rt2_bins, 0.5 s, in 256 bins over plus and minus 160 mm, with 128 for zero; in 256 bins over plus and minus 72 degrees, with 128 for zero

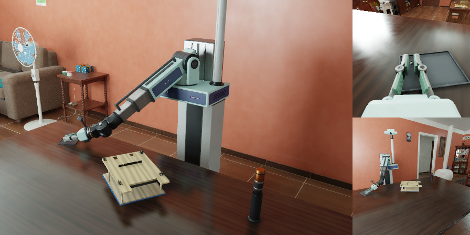R 647 -384 29, 43 -85 -31, -89 -45 0, 12. Base. Camera 1731 1055 792, -78 -52 -35, -56 83 3

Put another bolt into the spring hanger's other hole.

0 128 127 122 128 128 127 223 128 128 128
